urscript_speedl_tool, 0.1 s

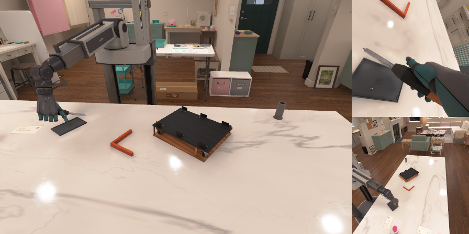R -608 501 807, -34 92 21, 47 35 -81, 0, tips 65 96 79, 21 41 86, 5 33 78, -11 31 73, -28 39 72. Base. Camera 573, 0 52 86, 100 1 0

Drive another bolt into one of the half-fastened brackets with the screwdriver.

speedl(in_tool([0.111, 0.108, -0.191, -0.09, -0.44, -0.18]), a=5)
rq_move(255)
set_thumb([0.000, 0.000, 0.000])
set_index([0.000, 0.000, 0.000])
set_middle([0.000, 0.000, 0.000])
set_ring([0.000, 0.000, 0.000])
set_little([0.000, 0.000, 0.000])
set_base([0.000, 0.000, 0.00])
